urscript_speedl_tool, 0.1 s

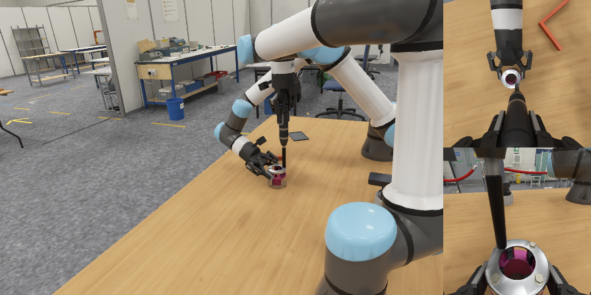R 156 536 1011, 67 41 -62, -68 0 -74, 68. L 188 319 1006, 1 100 0, 70 -1 72, 31. Camera 586, -3 38 92, 100 8 0

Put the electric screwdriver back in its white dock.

speedl(in_tool([0.000, 0.000, 0.000, 0.00, 0.00, 0.00]), a=5) # right
rq_move(83) # right
speedl(in_tool([-0.003, -0.002, -0.044, 0.00, 0.00, 0.00]), a=5) # left
rq_move(252) # left
